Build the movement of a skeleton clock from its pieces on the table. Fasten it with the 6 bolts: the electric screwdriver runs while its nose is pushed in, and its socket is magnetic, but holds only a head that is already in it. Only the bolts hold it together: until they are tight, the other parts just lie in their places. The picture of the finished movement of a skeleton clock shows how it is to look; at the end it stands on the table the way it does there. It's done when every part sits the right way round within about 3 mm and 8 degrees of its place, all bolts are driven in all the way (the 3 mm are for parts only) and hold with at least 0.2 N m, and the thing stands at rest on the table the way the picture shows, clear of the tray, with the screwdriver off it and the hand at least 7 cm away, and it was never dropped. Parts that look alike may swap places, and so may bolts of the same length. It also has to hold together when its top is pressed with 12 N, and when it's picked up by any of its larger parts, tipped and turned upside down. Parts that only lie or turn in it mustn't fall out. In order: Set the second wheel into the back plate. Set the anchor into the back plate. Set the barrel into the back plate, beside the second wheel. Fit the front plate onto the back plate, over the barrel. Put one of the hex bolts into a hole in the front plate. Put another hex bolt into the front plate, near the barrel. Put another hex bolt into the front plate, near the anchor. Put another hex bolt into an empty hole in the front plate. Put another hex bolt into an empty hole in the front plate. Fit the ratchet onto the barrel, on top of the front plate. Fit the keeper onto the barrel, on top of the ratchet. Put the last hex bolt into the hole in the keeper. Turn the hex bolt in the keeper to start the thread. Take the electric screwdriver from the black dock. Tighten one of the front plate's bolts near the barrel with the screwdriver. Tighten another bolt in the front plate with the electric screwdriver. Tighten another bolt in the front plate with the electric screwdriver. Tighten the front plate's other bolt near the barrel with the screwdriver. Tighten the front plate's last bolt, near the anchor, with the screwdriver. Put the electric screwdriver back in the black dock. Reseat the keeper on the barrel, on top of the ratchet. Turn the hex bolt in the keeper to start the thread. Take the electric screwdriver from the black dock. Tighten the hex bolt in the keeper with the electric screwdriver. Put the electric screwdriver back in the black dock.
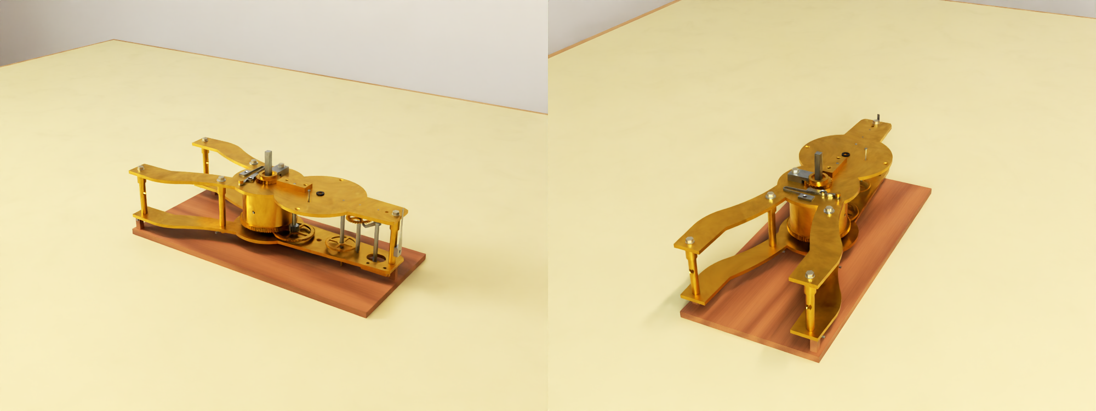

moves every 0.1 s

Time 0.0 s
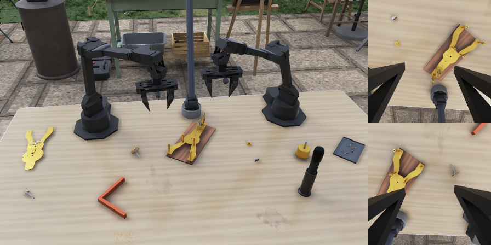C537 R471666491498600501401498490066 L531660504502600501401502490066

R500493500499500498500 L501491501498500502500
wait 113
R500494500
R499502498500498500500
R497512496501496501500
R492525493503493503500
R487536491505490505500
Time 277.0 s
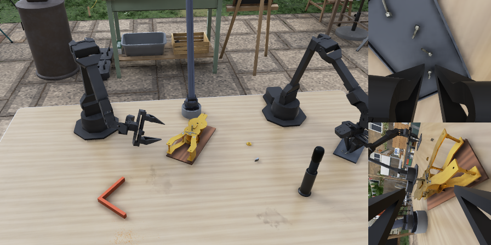C537 R474702503593532519475592469066 L675726495495600499528500404013

L502504499
L502503499
L502502500
L502501500
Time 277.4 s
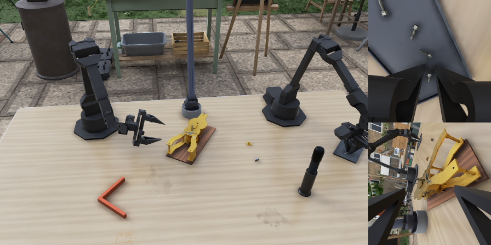C537 R474702503593532519475592469066 L675727495495600499528500404013

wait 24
L503498499499500499500
L503494497498500499500
L504491496498500498500
hold
L504491496498500498487
hold
hold
hold
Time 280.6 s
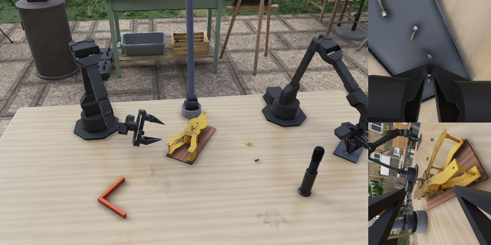C537 R474702503593532519475592469066 L675727495495600499528500404006

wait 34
R503492498498499498500 L504489495497500498500
R506485497495496497500 L505483494
R510477497491492497500 L505476494
R515470496487488496500 L505468492496500497500
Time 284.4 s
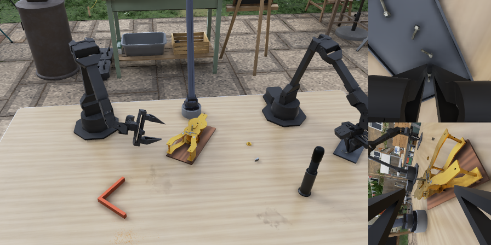C537 R475701502592532521476591467066 L675726496495600499528501404006

R518468495482483497500 L503459489495502498500
R520472495478479498500 L499450485495504499500
R521477493475476499500 L493441478494508500500
R522485492473475500500 L486434470493513502500
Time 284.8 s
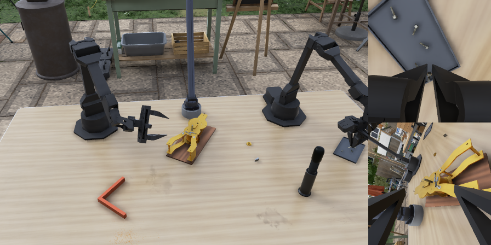C537 R479695501588536531484584449066 L675718494494600498526500404006

R521494491473474500500 L478434462492517504500
R520503490473475499500 L471438458492521506500
R518510489475477499500 L465442457491524507500
R516514489478480499500 L460445457490526508500
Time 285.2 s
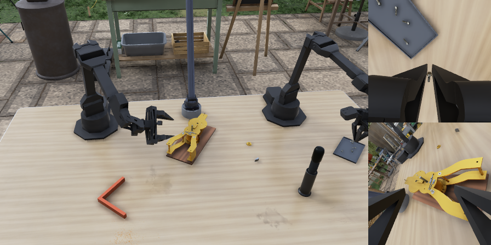C537 R485696498577548543502564423066 L667699483486599494505495400006

R514514491483483499500 L455448458490528509500
R511511493487487499500 L451450460489530509500
R509506495491492499500 L447452462488532509500
R506500496 L444453465488534509500
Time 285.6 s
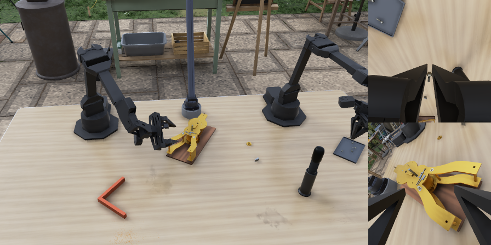C537 R488702496569555546514552416066 L653685471474596491475484404006

L442456468487534509500
L440459472487535510500
L439463476486535510500
L438465481486535510500
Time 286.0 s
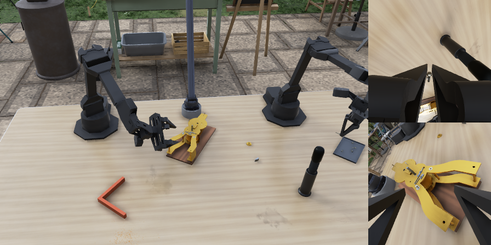C537 R488702496569556546515551415066 L637675463462592492448472420006

L439468484486535510500
L439470488486535510500
L440472491486535510500
L440474495485535511500
